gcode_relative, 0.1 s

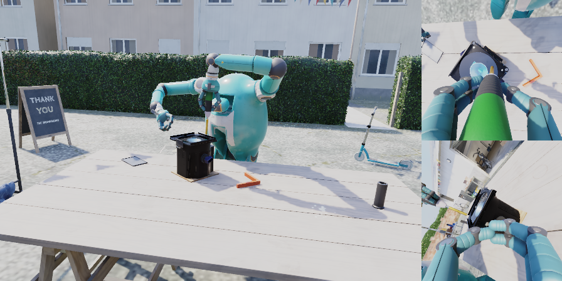R 395 -157 222, 31 89 -34, 44 -45 -78, 0, tips 0 -4 129, 12 4 130, -12 4 130. L 376 116 360, -4 -13 -99, -45 89 -10, 26, tips 0 22 144, 12 -22 146, -12 -21 146. Base. Camera 1506 1073 587, -74 -62 -26, -64 76 3

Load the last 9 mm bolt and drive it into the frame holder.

T1 G91 G1 X1.3 Y6.6 Z-2.4 A0.1 B0.4 C0.0 S0.2
T2 G91 G1 X9.6 Y-20.2 Z-1.8 A-3.7 B1.3 C-0.1 S11.4
